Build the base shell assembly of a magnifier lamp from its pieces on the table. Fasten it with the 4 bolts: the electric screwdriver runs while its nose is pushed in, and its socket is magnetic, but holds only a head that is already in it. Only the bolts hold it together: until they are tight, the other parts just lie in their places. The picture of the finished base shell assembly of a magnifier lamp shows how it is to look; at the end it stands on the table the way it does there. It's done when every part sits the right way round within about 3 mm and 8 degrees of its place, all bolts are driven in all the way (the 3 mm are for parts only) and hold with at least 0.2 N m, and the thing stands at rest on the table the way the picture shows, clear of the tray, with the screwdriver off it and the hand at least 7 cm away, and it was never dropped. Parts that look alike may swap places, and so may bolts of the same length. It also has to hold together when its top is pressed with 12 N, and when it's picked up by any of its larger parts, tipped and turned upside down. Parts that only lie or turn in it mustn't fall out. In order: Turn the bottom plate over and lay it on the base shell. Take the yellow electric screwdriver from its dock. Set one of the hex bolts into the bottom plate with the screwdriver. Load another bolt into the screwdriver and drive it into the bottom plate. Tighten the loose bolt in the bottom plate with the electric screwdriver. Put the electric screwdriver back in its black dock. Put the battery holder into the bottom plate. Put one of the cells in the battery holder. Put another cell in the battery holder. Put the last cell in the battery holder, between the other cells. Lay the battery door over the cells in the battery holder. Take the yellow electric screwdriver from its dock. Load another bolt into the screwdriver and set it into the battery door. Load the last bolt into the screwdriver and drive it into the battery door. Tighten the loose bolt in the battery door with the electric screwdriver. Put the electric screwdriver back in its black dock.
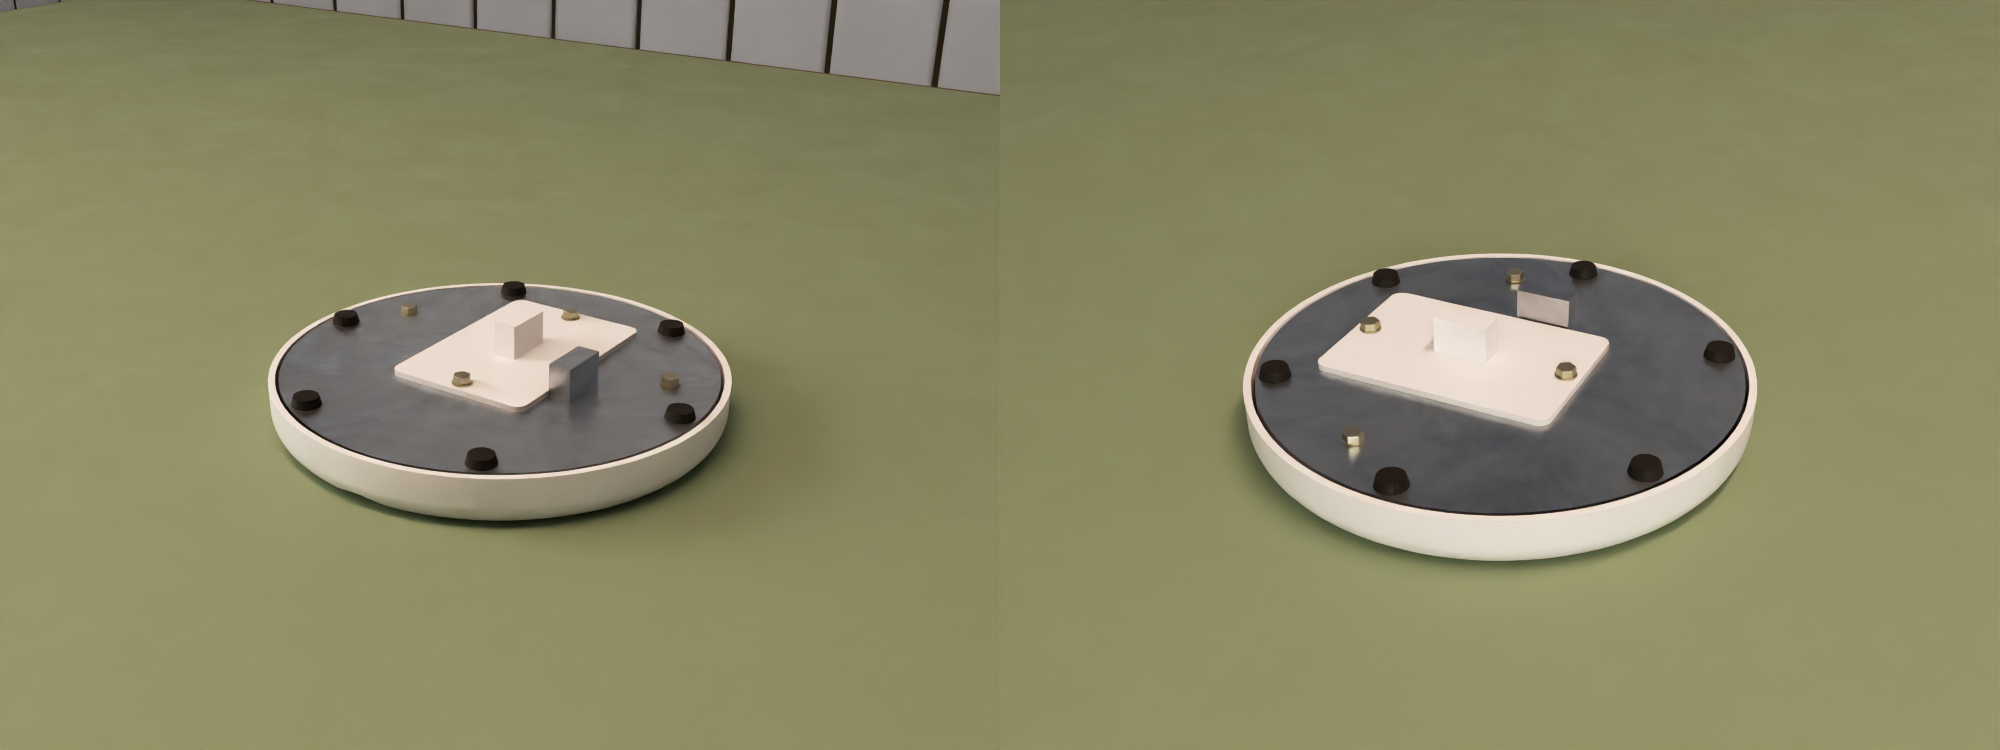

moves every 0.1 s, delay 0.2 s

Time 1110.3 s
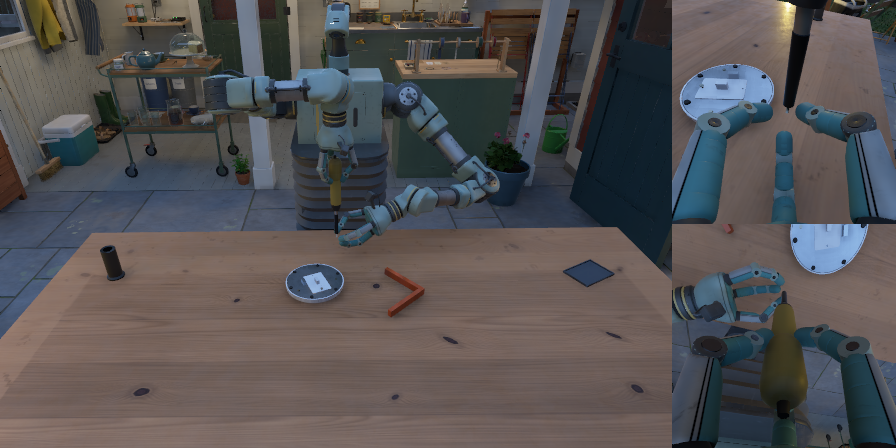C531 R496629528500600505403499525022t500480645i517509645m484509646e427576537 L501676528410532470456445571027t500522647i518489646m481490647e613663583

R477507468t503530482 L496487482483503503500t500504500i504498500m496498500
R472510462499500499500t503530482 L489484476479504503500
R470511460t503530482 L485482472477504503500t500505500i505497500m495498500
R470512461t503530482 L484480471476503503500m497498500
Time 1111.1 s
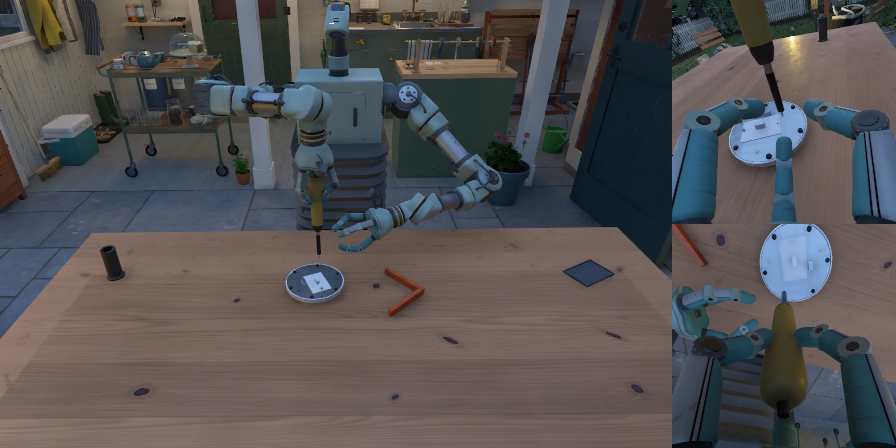C531 R484634509500600504403499525022t500480645i517509645m484509646e420579538 L500669517407516467464471589044t500530647i526485646m475485647e611660576

R496513497t503530482 L491487482483500502500
R498509499t503530482 L493491487488500502500
R499503501t503530482i467477472 L496495493493500501500m499499500
Rt503530482
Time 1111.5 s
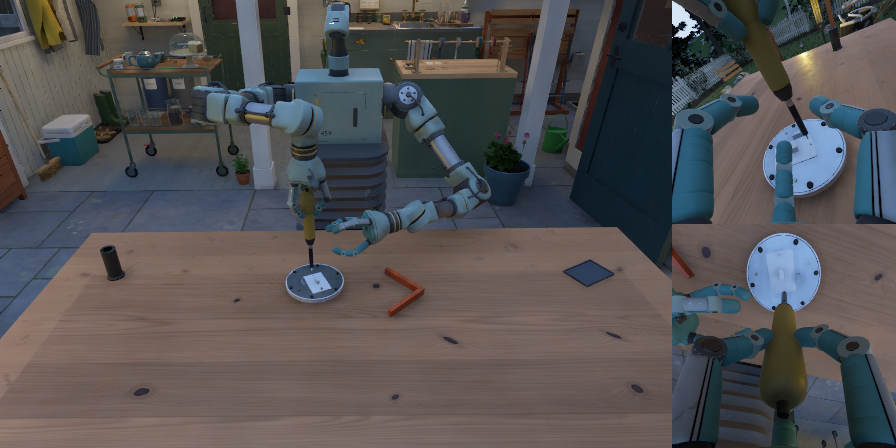C531 R479641502500600504403499525022t500480645i517509645m484509646e419582537 L496662507406503466466495594057t500536647i532482647m469482647e603666574

Rt503530482
Rt503530482
Rt503530482
Rt503530482
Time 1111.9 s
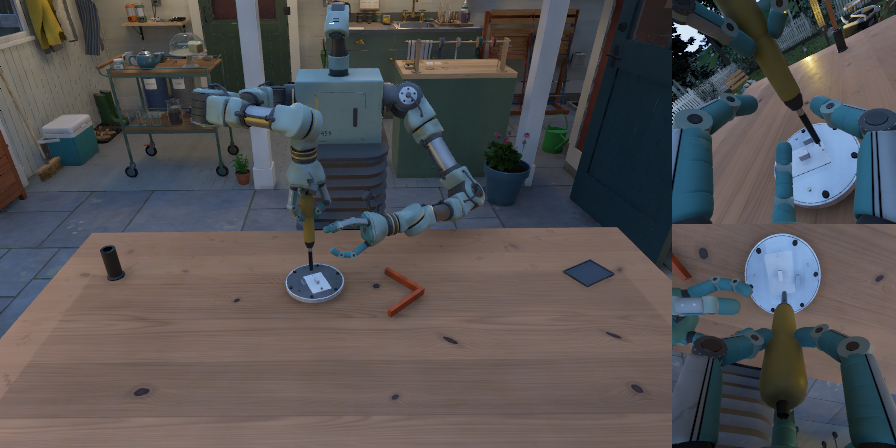C531 R478642502500600504403499526022t500480645i517509645m484509646e418583537 L495662505406500466466500594058t500537647i532482647m468481647e600669574

Rt503530482
Rt503530482
Rt503530482
Rt503530482
Rt503530482
Rt503530482
Rt503530482
Rt503530482
Rt503530482
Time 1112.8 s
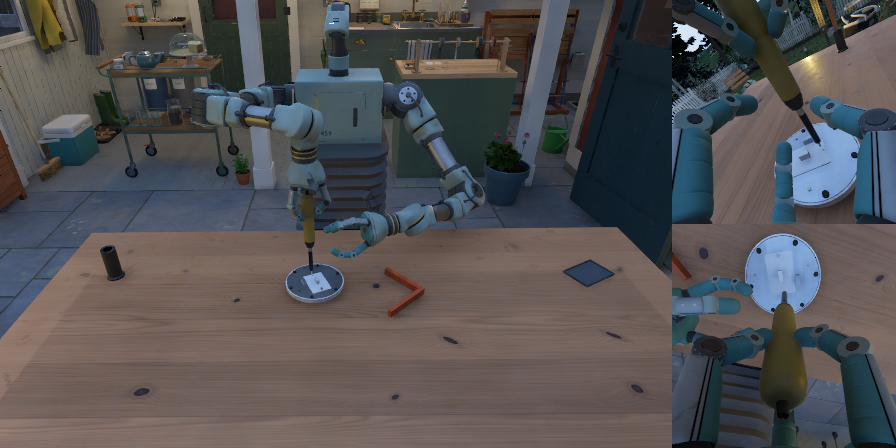C531 R478642502500600504403499526022t500480645i517509645m484509646e418583537 L495662505406500466466500594058t500537647i532482647m468481647e600669574

Rt503530482
Rt503530482
Rt503530482
Rt503530482
Rt503530482
Rt503530482
Rt503530482
Rt503530482
Rt503530482
Rt503530482
Rt503530482
Rt503530482
Rt503530482
Rt503530482
Rt503530482
Rt503530482
Rt503530482
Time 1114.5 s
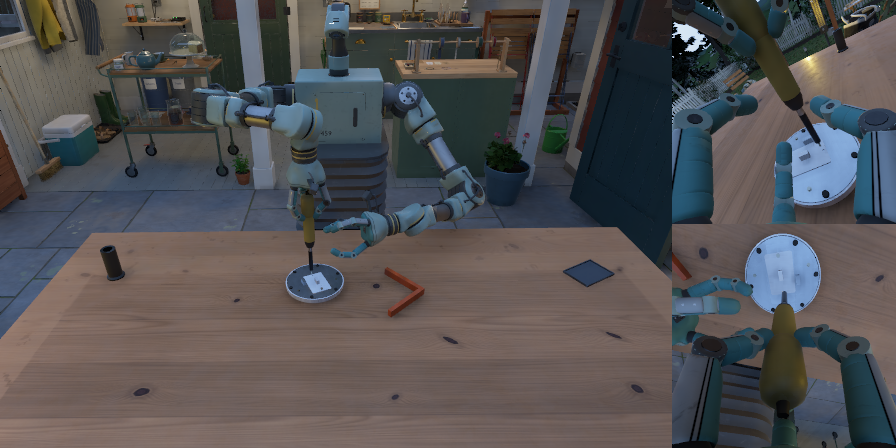C531 R478642502500600504403499526022t500480645i517509645m484509646e418583537 L495662505406500466466500594058t500537647i532482647m468481647e600669574

Rt503530482
Rt503530482
Rt503530482
Rt503530482
Rt503530482
Rt503530482
Rt503529482
Rt503529482
Rt503530482
Rt503530482
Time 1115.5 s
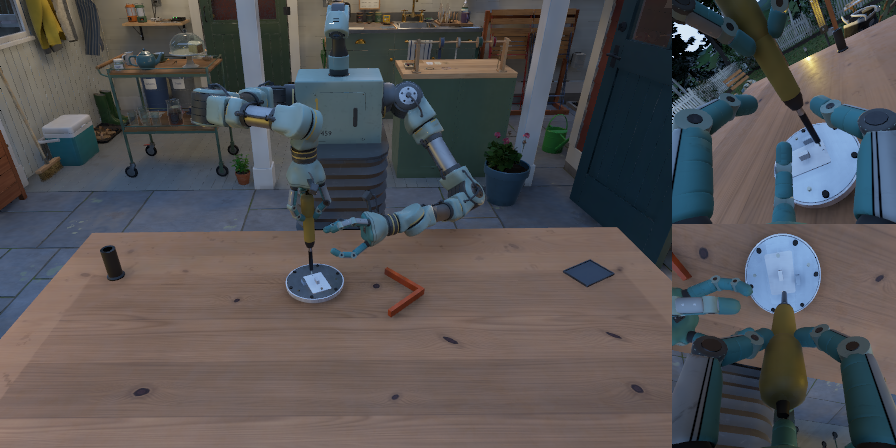C531 R478642502500600504403499526022t500480645i517509645m484509646e418583537 L495662505406500466466500594058t500537647i532482647m468481647e600669574

Rt503530482
Rt503529482
Rt503529482
Rt503530482
Rt503530482
Rt503530482
Rt503529482
Rt503529482
Rt503530482
Rt503530481
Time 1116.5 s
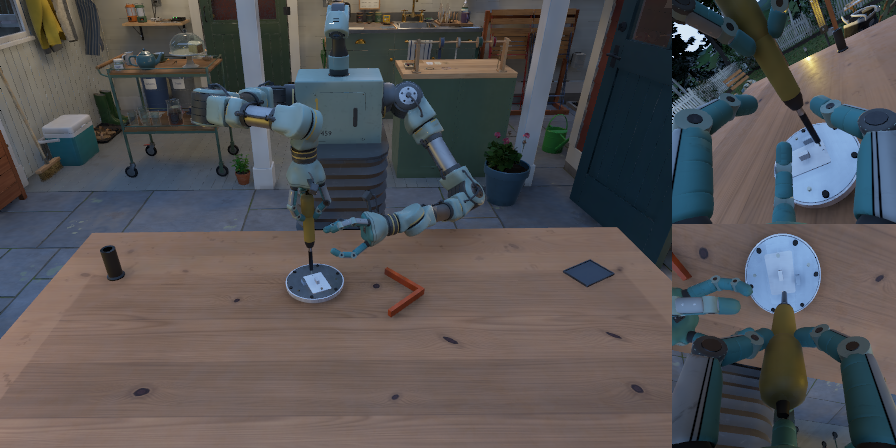C531 R478642502500600504403499526022t500480645i517509645m484509646e418583537 L495662505406500466466500594058t500537647i532482647m468481647e600669574

Rt503530482
Rt503529482
Rt503529482
Rt503530482
Rt503530482
Rt503530482
Rt503529482
Rt503529482
Rt503530482
Rt503530482
Rt503530482
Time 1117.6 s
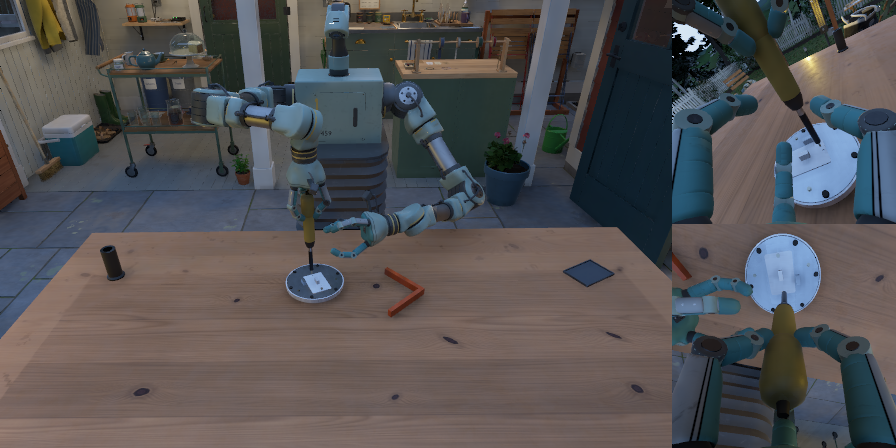C531 R478642502500600504403499526022t500480645i517509645m484509646e418583537 L495662505406500466466500594058t500537647i532482647m468481647e600669574

Rt503529482m528482479
Rt503529482
Rt503530482
Rt503530482i466477472
Rt503529483
Rt503529482
Rt503529482
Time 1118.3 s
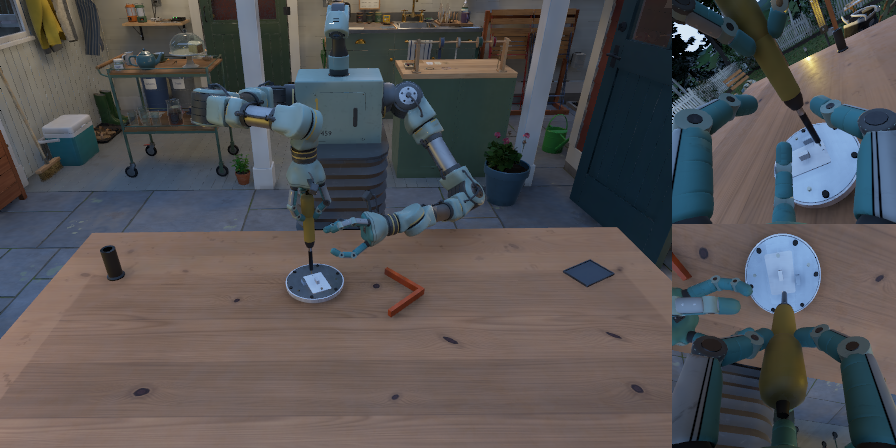C531 R478642502500600504403499526022t500480645i517509645m484509646e418583537 L495662505406500466466500594058t500537647i532482647m468481647e600669574

Rt503529482
Rt503529482
Rt503529482i467477472
Rt503529482
Rt503529482
Rt503529482
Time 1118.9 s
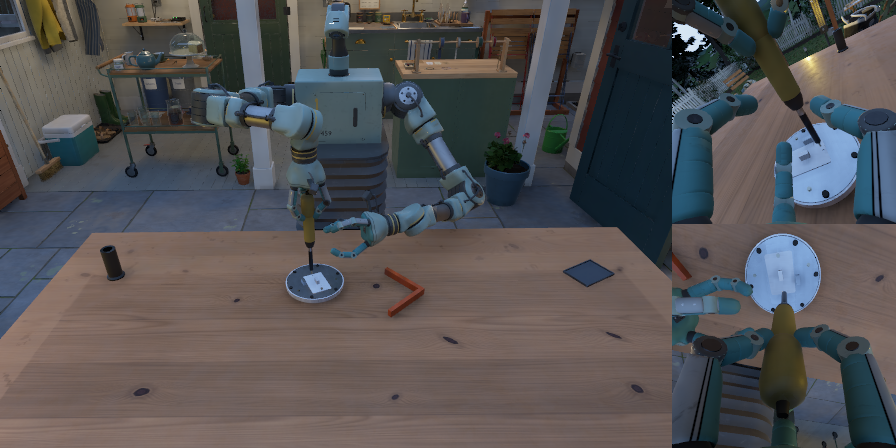C531 R478642502500600504403499526022t500480645i517509645m484509646e418583537 L495662505406500466466500594058t500537647i532482647m468481647e600669574

Rt503529483
Rt503529483
Rt503529482
Rt503529482
Rt503529482
Rt503529483
Rt503529483
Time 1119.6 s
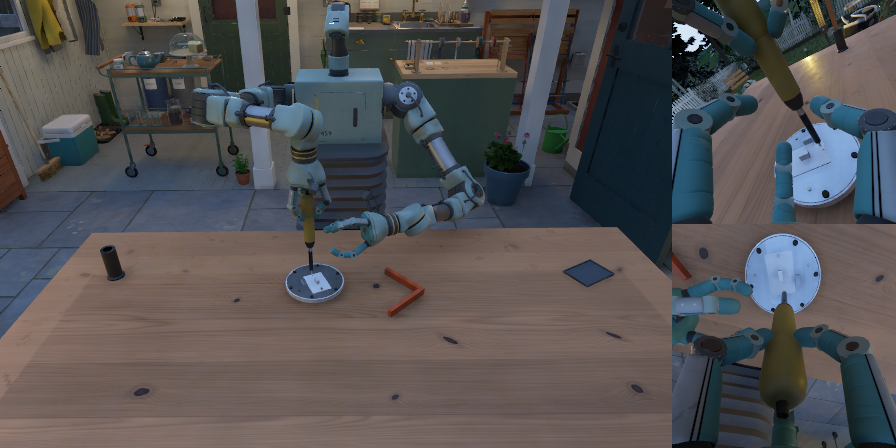C531 R478642502500600504403499526022t500480645i517509645m484509646e418583537 L495662505406500466466500594058t500537647i532482647m468481647e600669574

R500499501t503529483
R500500502t503529482m528483480
Rt503529482
R500500503t503529482
R500500503t503529482
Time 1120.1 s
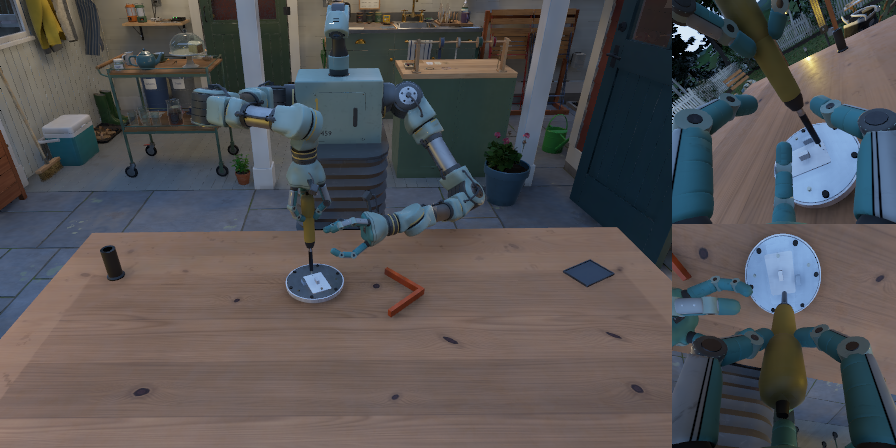C531 R479643502500600504403499526022t500480645i517509645m484509646e418583537 L495662505406500466466500594058t500537647i532482647m468481647e600669574

R500500503t503529482
Rt503529482
Rt503529482
Rt503529482
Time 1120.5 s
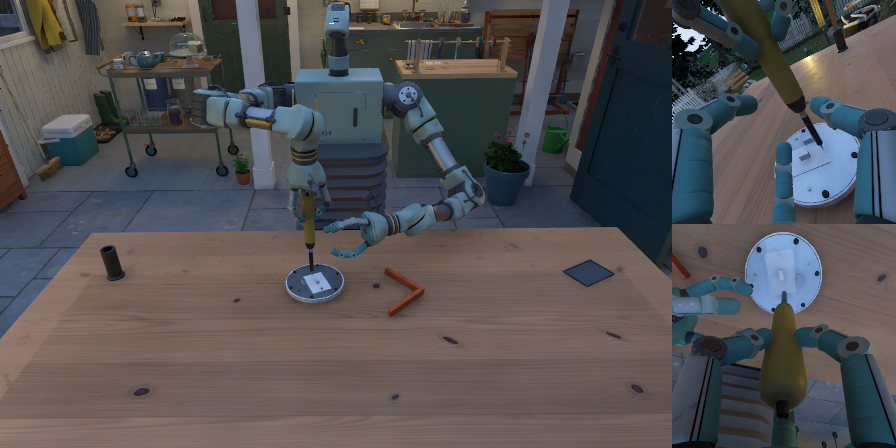C531 R479644503500600504403499525022t500480645i517509645m484509646e418584537 L495662505406500466466500594058t500537647i532482647m468481647e600669574

Rt503529482
Rt503529482
Rt503529482
Rt503529482
Rt503529482
Rt503529482
Rt503529482
Rt503529482
Rt503529482
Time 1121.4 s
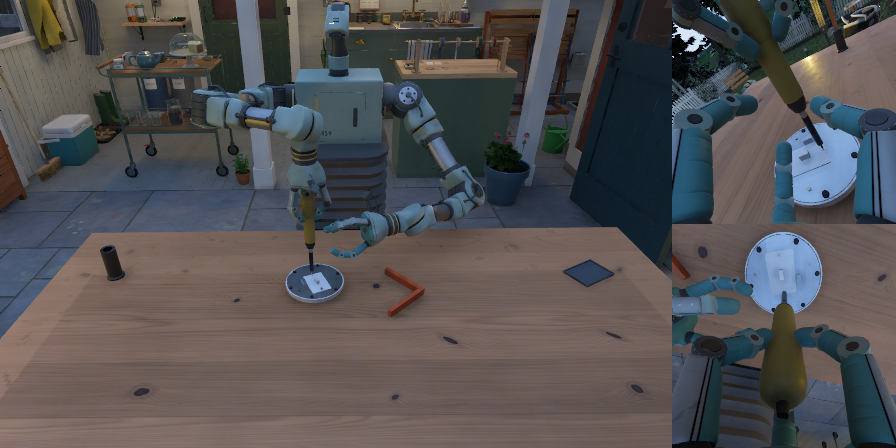C531 R479644503500600504403499526022t500480645i517509645m484509646e418584537 L495662505406500466466500594058t500537647i532482647m468481647e600669574

Rt503529482
Rt503529482
Rt503529482
Rt503529482
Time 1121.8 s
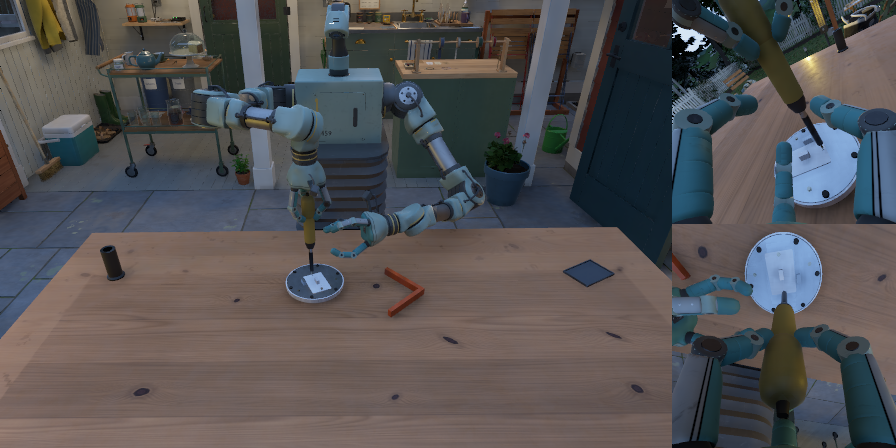C531 R479644503500600504403499526022t500480645i517509645m484509646e418584537 L495662505406500466466500594058t500537647i532482647m468481647e600669574

Rt503529482
Rt503529482
Rt503529482
Rt502529482
Rt502529482
Rt502529482
Rt502529482
Rt502529482
Rt502529482
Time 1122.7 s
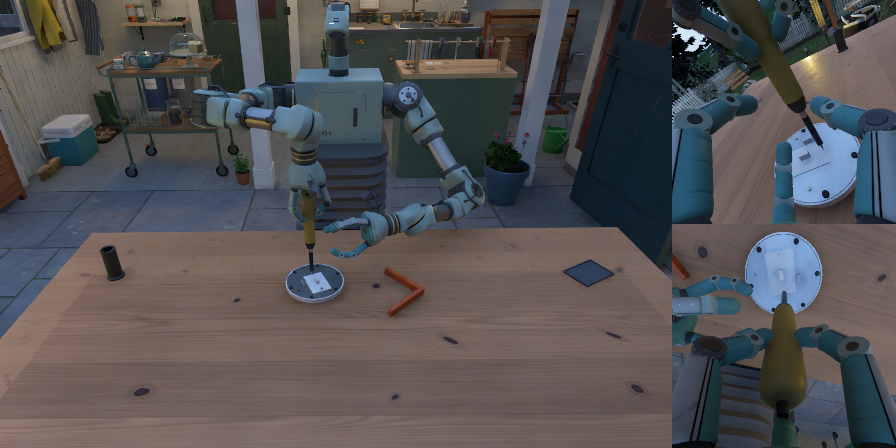C531 R479644503500600504403499526022t500480645i517509645m484509646e418584537 L495662505406500466466500594058t500537647i532482647m468481647e600669574

Rt502529482
Rt502529482
Rt502529482
Rt502529482
Rt502529482
Rt502529482
Rt502529482
Rt502529482
Rt502529482
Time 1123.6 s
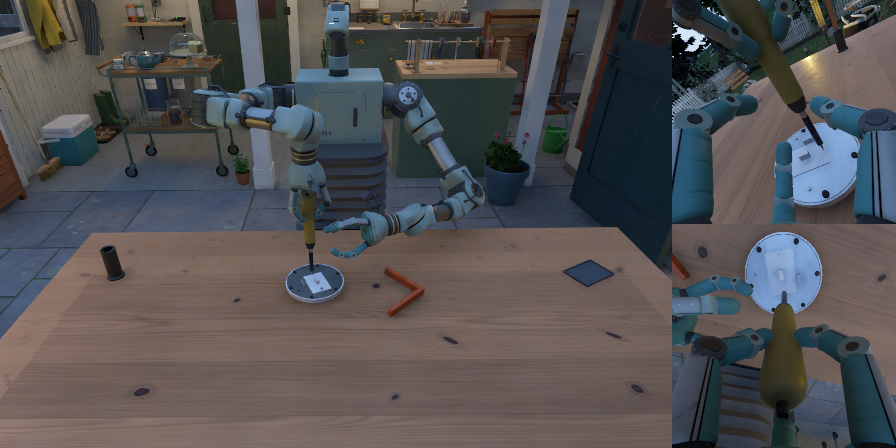C531 R479644503500600504403499526022t500480645i517509645m484509646e418584537 L495662505406500466466500594058t500537647i532482647m468481647e600669574

Rt502529483
Rt502529483
Rt502529482
Rt502529482
Rt502529482
Rt502529483
Rt502529483
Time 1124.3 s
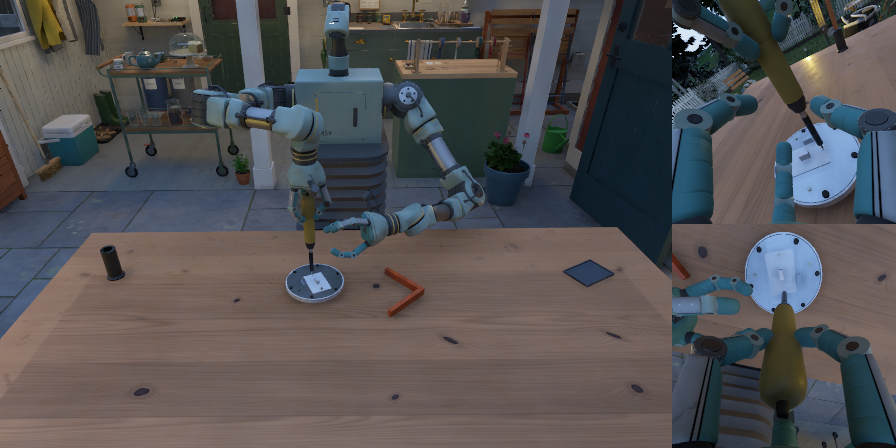C531 R479644503500600504403499526022t500480645i517509645m484509646e418584537 L495662505406500466466500594058t500537647i532482647m468481647e600669574

Rt502529483
Rt502529482
Rt502530482
Rt502529483
Rt502529482
Rt502529482
Rt502529482
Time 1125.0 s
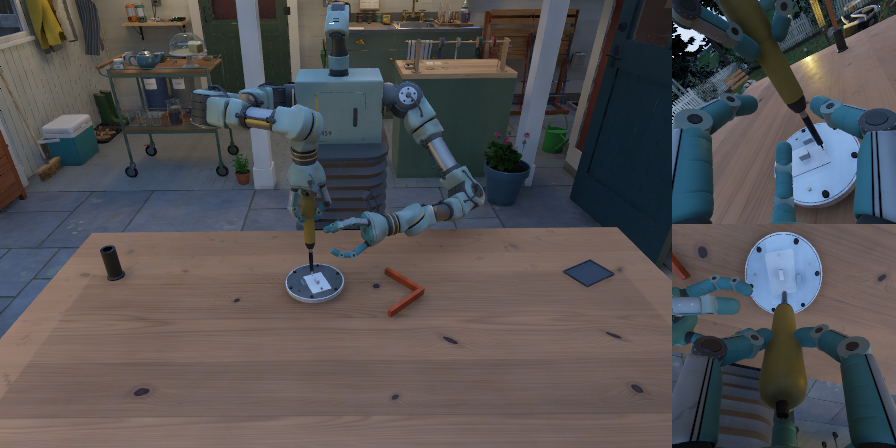C531 R479644503500600504403499526022t500480645i517509645m484509646e418584537 L495662505406500466466500594058t500537647i532482647m468481647e600669574

Rt502529482
Rt502529482
Rt502529483
Rt502529483
Rt502529482
Rt502530482
Rt502529482
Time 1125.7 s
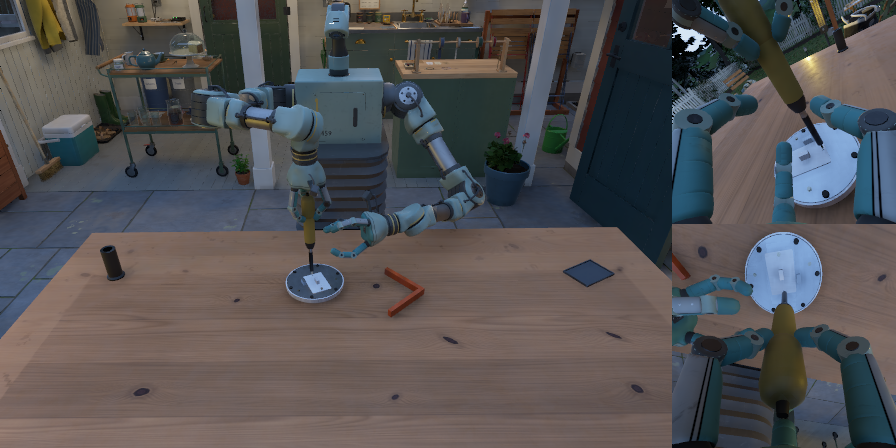C531 R479644503500600504403499526022t500480645i517509645m484509646e418584537 L495662505406500466466500594058t500537647i532482647m468481647e600669574

Rt502529482
Rt502529483
Rt502529483
Rt502529483
Rt502530482
Rt502530482
Rt502529482
Rt502529482
Rt502529483
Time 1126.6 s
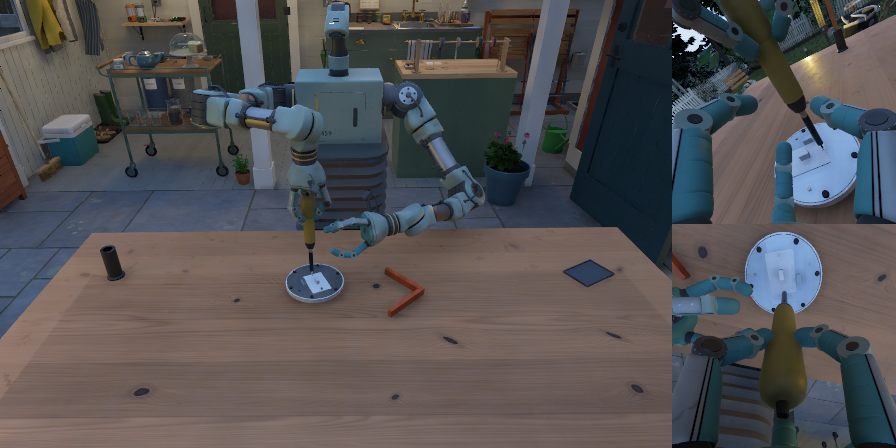C531 R479644503500600504403499526022t500480645i517509645m484509646e418584537 L495662505406500466466500594058t500537647i532482647m468481647e600669574

Rt502529483
Rt502529483
Rt502530482
Rt502530482
Rt502529482
Rt502529482
Rt502529483
Rt502529483
Rt502529483
Rt502529482
Rt502530482
Rt502529483
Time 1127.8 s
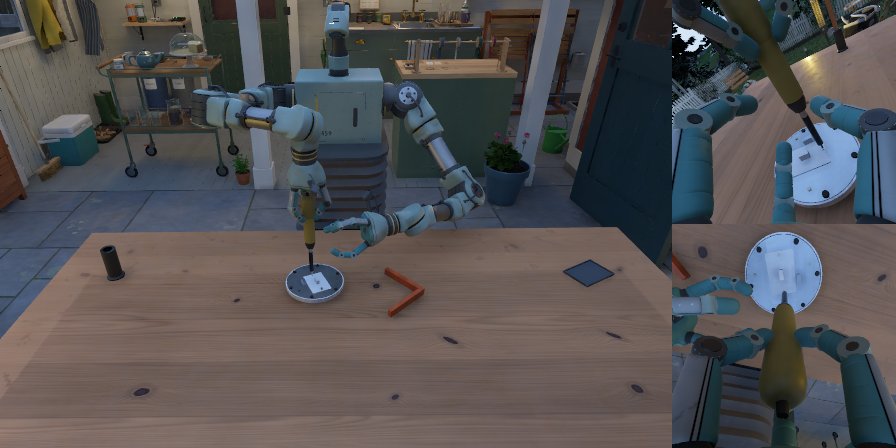C531 R479644503500600504403499526022t500480645i517509645m484509646e418584537 L495662505406500466466500594058t500537647i532482647m468481647e600669574

Rt502529483
Rt502529483
Rt502530482
Rt502530482
Rt502529483
Rt502529483
Rt502529483
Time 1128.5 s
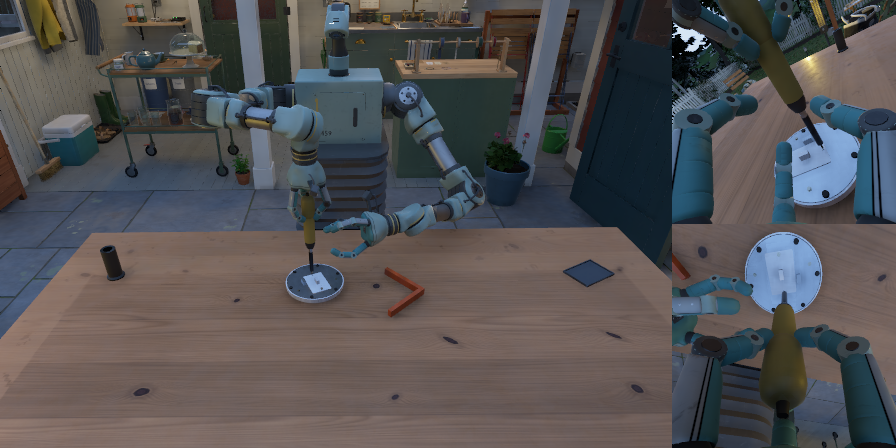C531 R479644503500600504403499526022t500480645i517509645m484509646e418584537 L495662505406500466466500594058t500537647i532482647m468481647e600669574

Rt502529482
Rt502530482
Rt502529483
Rt502529483
Rt502529483
Rt502530482m528484480
Rt502530482
Rt502529482
Rt502529482i468477473
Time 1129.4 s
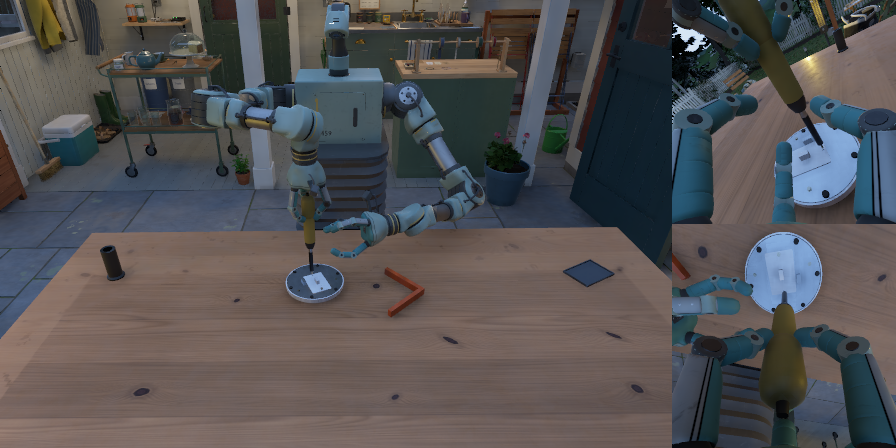C531 R479644503500600504403499526022t500480645i517509645m484509646e418584537 L495662505406500466466500594058t500537647i532482647m468481647e600669574

Rt502530482
Rt502530482
Rt502529483m528483480
Rt502529483
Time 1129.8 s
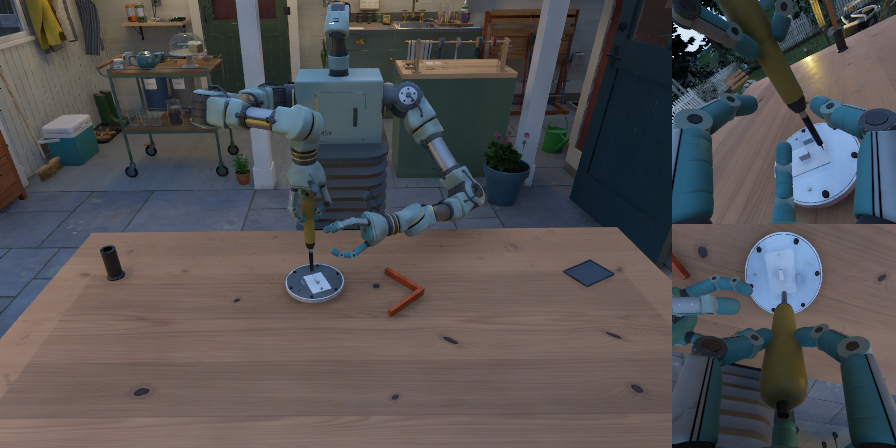C531 R479644503500600504403499526022t500480645i517509645m484510646e418584537 L495662505406500466466500594058t500537647i532482647m468481647e600669574

Rt502529482
Rt502530482
Rt502530482
Rt503529483
Rt503529483
Rt503529482
Rt503530482
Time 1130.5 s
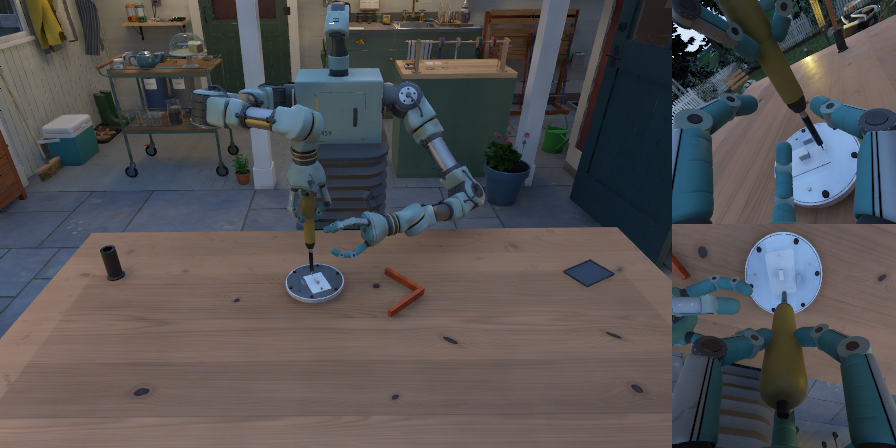C531 R479644503500600504403499526022t500480645i517509645m484510646e418584537 L495662505406500466466500594058t500537647i532482647m468481647e600669574

R500499502t503530482
Rt503529482
R500500502t503529483
Rt503529482m528482479
R500499501t503530482i467478472
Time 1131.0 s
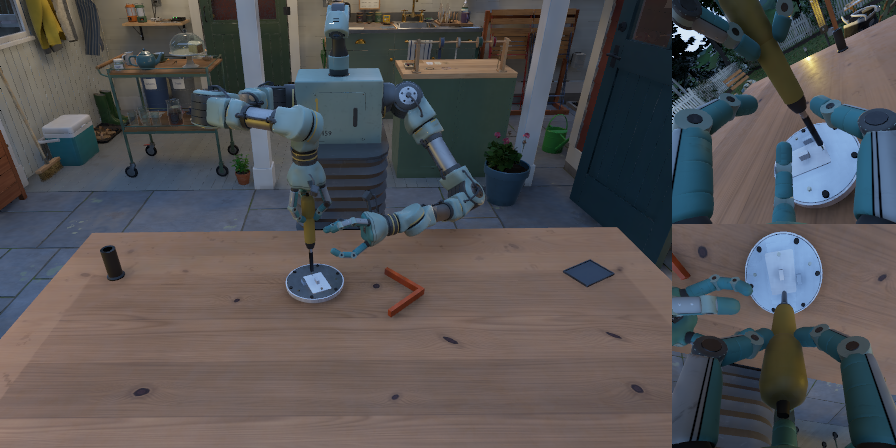C531 R479644503500600504403499525022t500480645i517509645m484510646e418584537 L495662505406500466466500594058t500537647i532482647m468481647e600669574

R500499501t503529482
Rt503529482i467477472
Rt503529482
R499499501t503529483
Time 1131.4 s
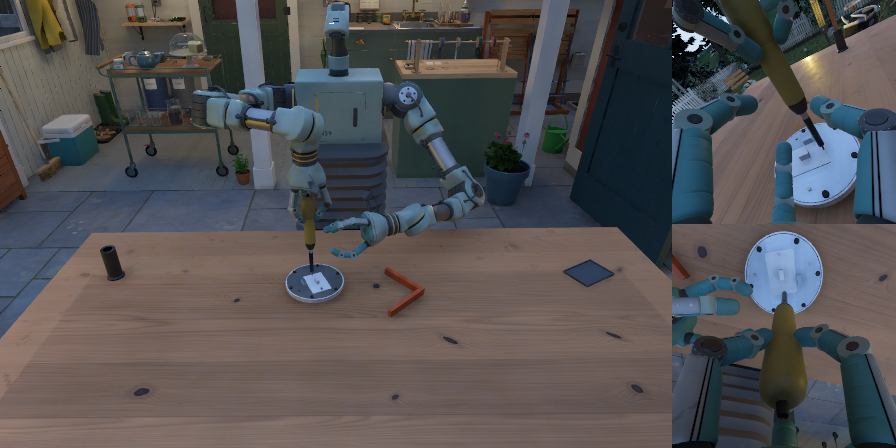C531 R479644503500600504403499526022t500480645i517509645m484509646e418584537 L495662505406500466466500594058t500537647i532482647m468481647e600669574

Rt503529482
R498499500t503529482
Rt503529482
R498499501t503529483
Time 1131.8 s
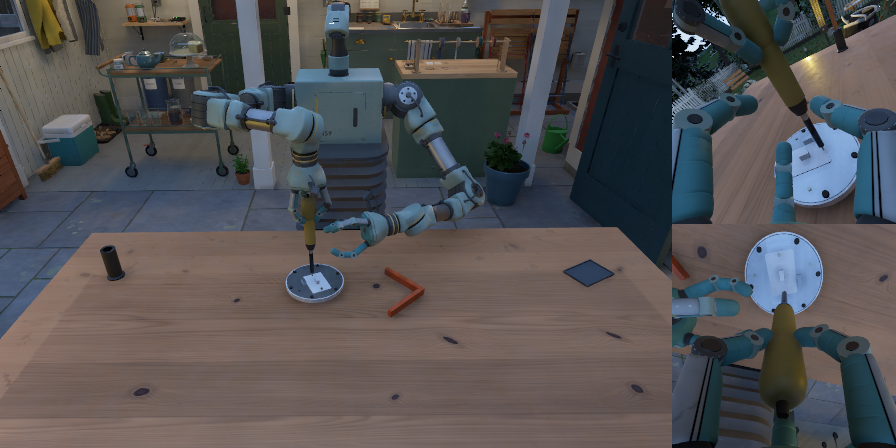C531 R479645503500600504403499525022t500480645i517509645m484509646e418585537 L495662505406500466466500594058t500537647i532482647m468481647e600669574

Rt503529482
R499499502t503529482
Rt503529482
Rt503529483
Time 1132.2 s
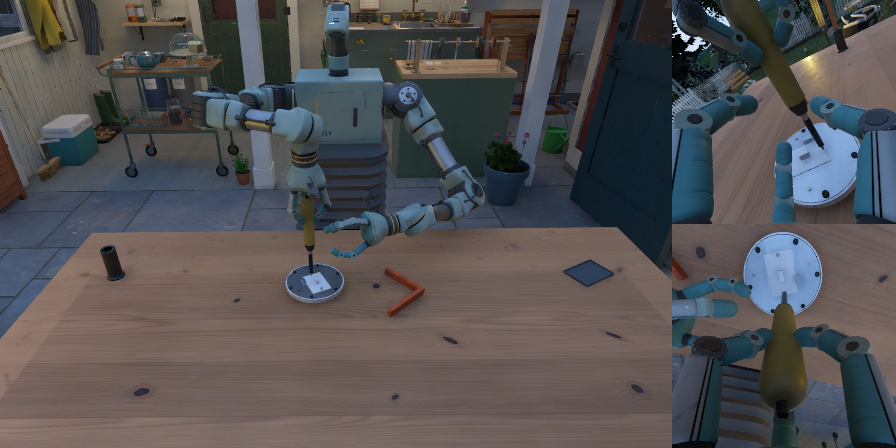C531 R478645503500600504403499526022t500480645i517509645m484509646e418585537 L495662505406500466466500594058t500537647i532482647m468481647e600669574

Rt503529483
Rt503529482
Rt503529482
Rt503529482
Rt503529483
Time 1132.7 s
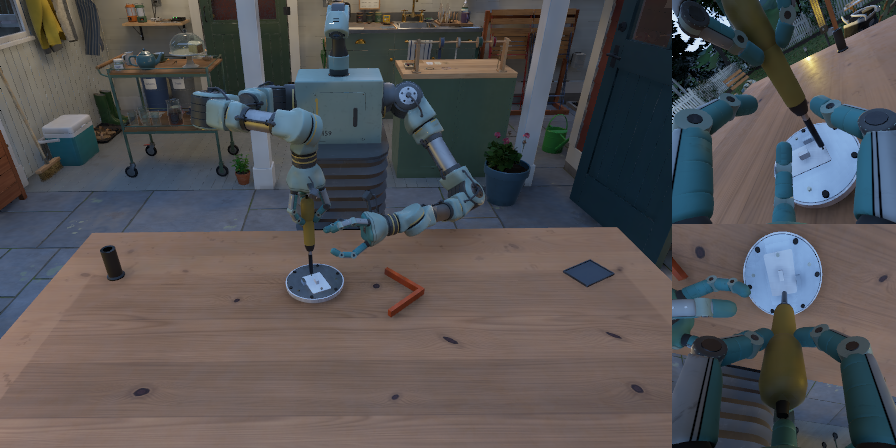C531 R478645503500600504403499525022t500480645i517509645m484509646e418585537 L495662505406500466466500594058t500537647i532482647m468481647e600669574

Rt503529483
Rt503529482
Rt503529482
Rt503529483
Rt503529483
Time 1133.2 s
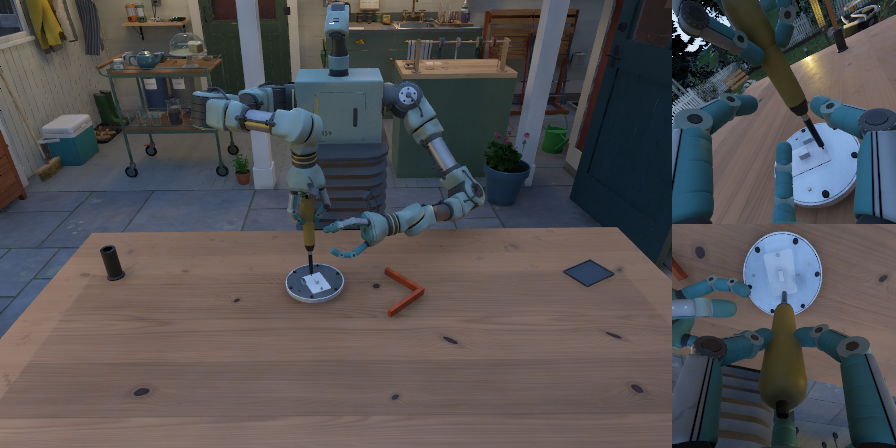C531 R478645503500600504403499526022t500480645i517509645m484509646e418585537 L495662505406500466466500594058t500537647i532482647m468481647e600669574

Rt503529483
Rt503529482
Rt503529482
Rt503529482
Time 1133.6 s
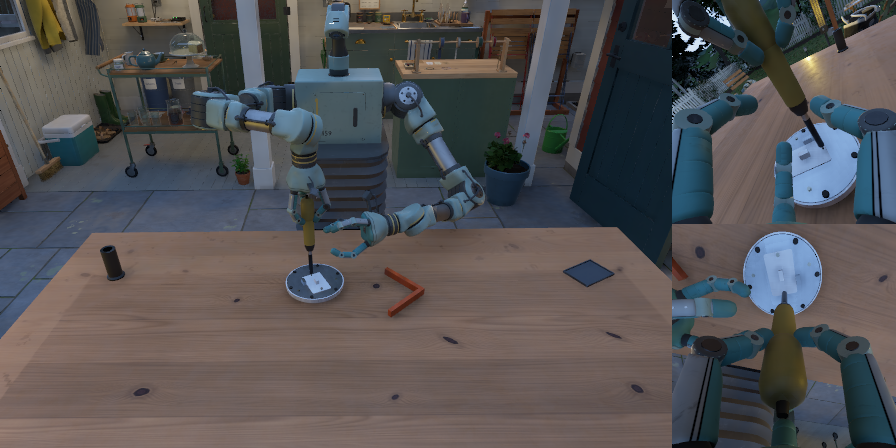C531 R478645503500600504403499526022t500480645i517509645m484509646e418585537 L495662505406500466466500594058t500537647i532482647m468481647e600669574

Rt503529483
Rt503529483
Rt503529483
Rt503529482
Rt503529482
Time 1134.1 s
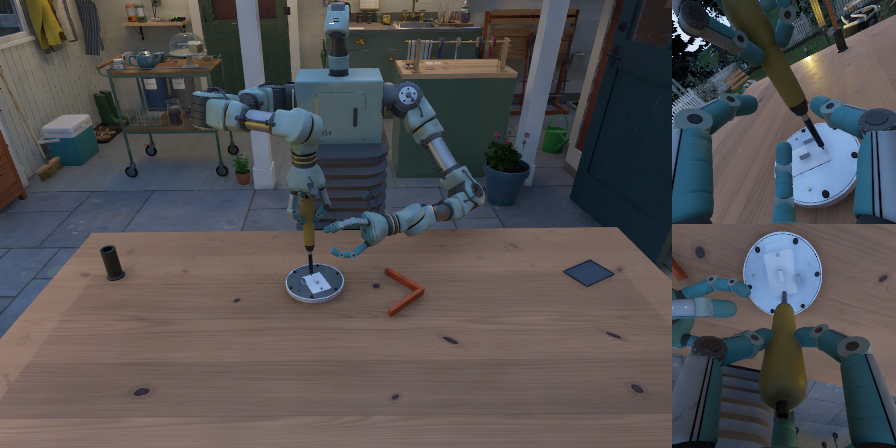C531 R478645503500600504403499526022t500480645i517509645m484509646e418585537 L495662505406500466466500594058t500537647i532482647m468481647e600669574

Rt503529483
Rt503529483
Rt503529483
Rt503529482
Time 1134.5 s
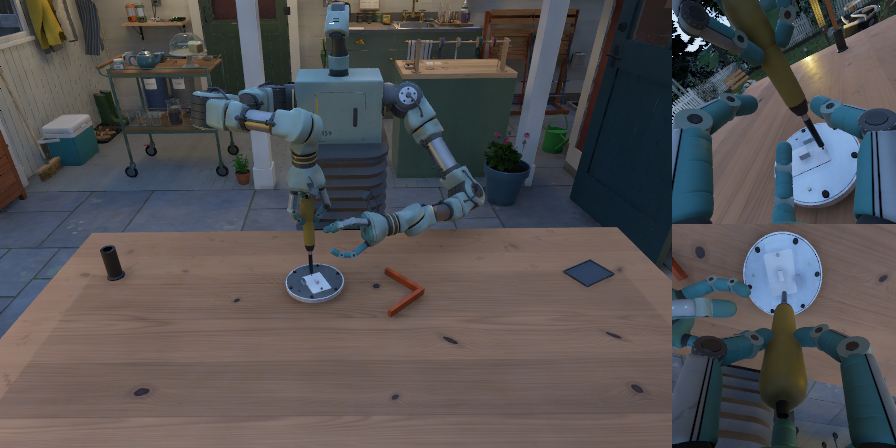C531 R478645503500600504403499526022t500480645i517509645m484509646e418585537 L495662505406500466466500594058t500537647i532482647m468481647e600669574

Rt503529482
Rt503529483
Rt503529483
Rt503529483
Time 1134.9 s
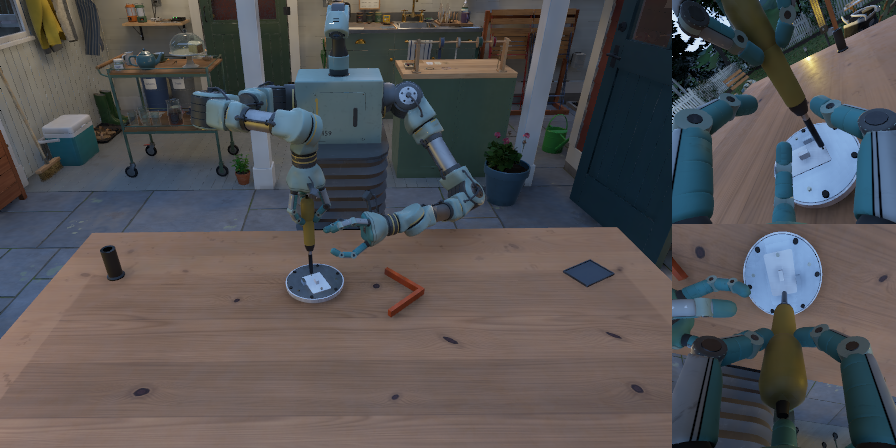C531 R478645503500600504403499526022t500480645i517509645m484509646e418585537 L495662505406500466466500594058t500537647i532482647m468481647e600669574

Rt503529482
Rt503529483
Rt503529483
Rt503529483
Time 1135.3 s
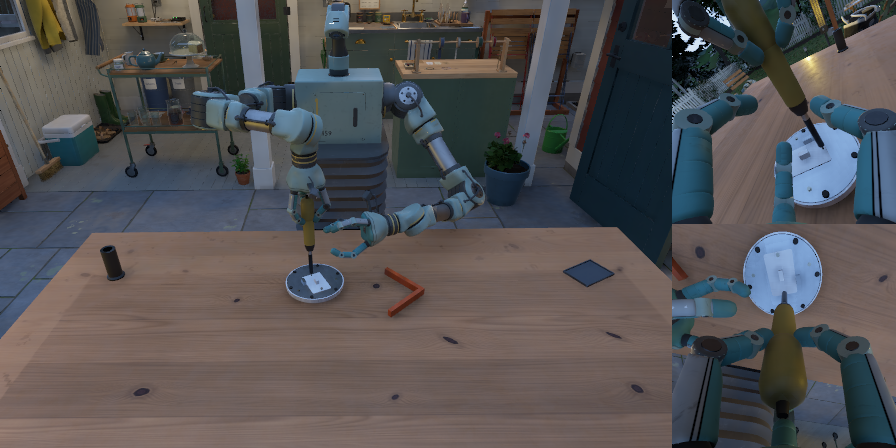C531 R478645503500600504403499526022t500480645i517509645m484509646e418585537 L495662505406500466466500594058t500537647i532482647m468481647e600669574

Rt503529483
Rt503529483
Rt503529483
Rt503529483
Rt503529483
Rt503529483
Rt503529483
Rt503529483
Rt503529483
Rt503529483
Rt503529483
Rt503529483
Rt503529482
Rt503529482
Rt503529483
Rt503529483
Rt503529483
Rt503529483
R500499501t503529482
Rt503529482
Rt503529483
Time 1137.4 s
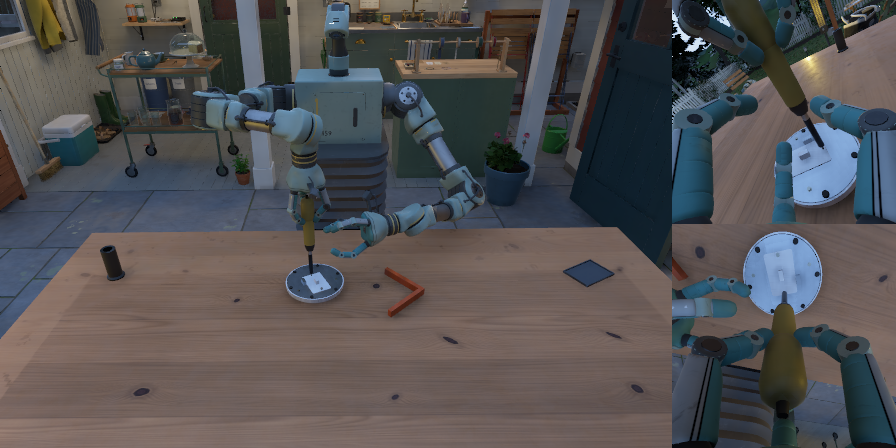C531 R478645503500600504403499526022t500480645i517509645m484509646e418585537 L495662505406500466466500594058t500537647i532482647m468481647e600669574

Rt503529483
R499499501t503529483
R499500501t503529482
R499501501t503529482
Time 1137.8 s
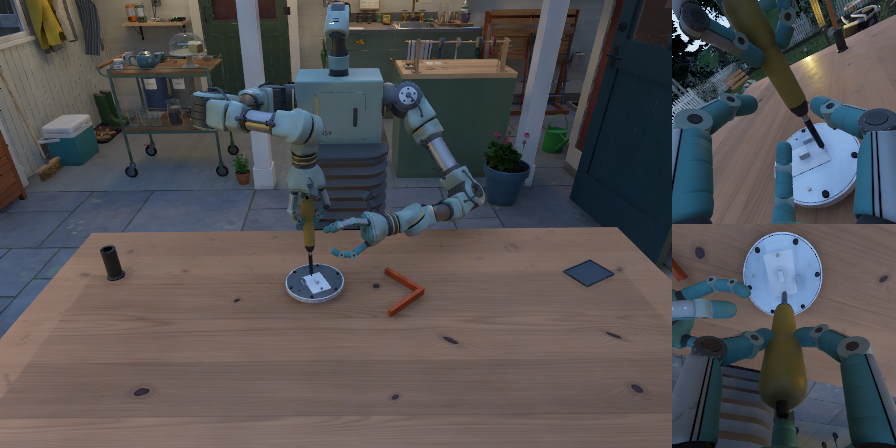C531 R478646502500600504403499526022t500480645i517509645m484509646e418585537 L495662505406500466466500594058t500537647i532482647m468481647e600669574

Rt503529483
Rt503529483
Rt503529483
Rt503529483
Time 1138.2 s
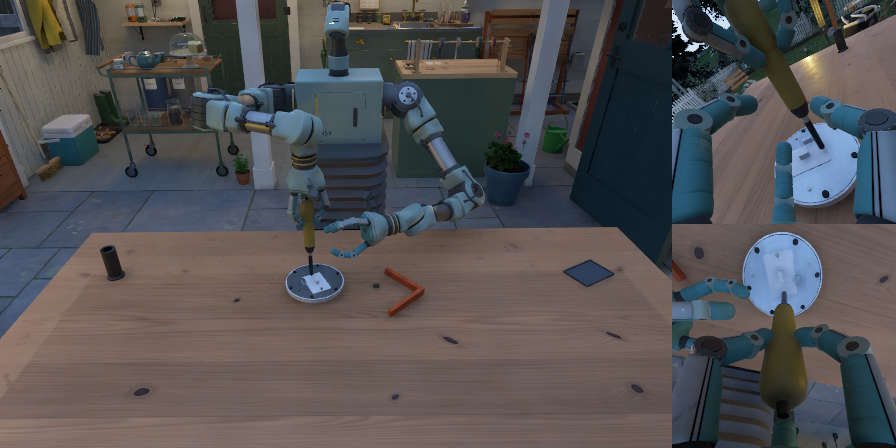C531 R478646502500600504403499526022t500480645i517509645m484509646e418586537 L495662505406500466466500594058t500537647i532482647m468481647e600669574

Rt503529482
Rt503529482
Rt503529483
Rt503529483
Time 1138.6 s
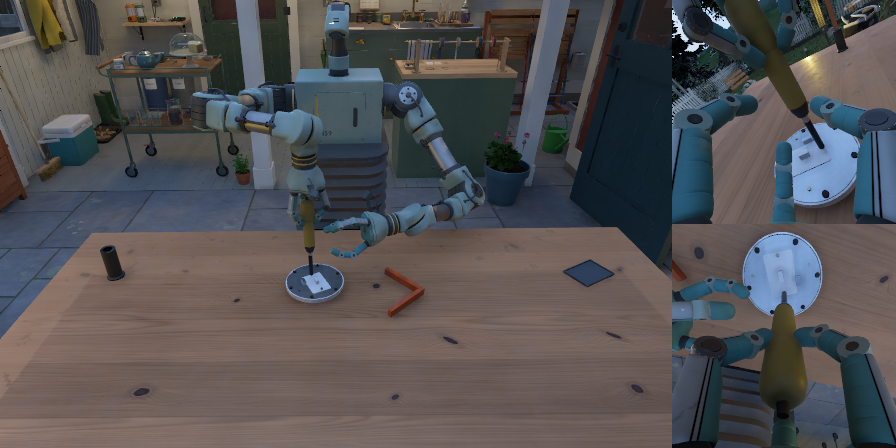C531 R478646502500600504403500525022t500480645i517509645m484509646e418586537 L495662505406500466466500594058t500537647i532482647m468481647e600669574

Rt503529483
Rt503529483
Rt503529482
Rt503529482
Rt503529483
Rt503529483
Rt503529483
Rt503529483
Rt503529482
Rt503529482
Rt503529483i466478472
Rt503529483
Rt503529482
Rt503530482i466477471
Rt503530482
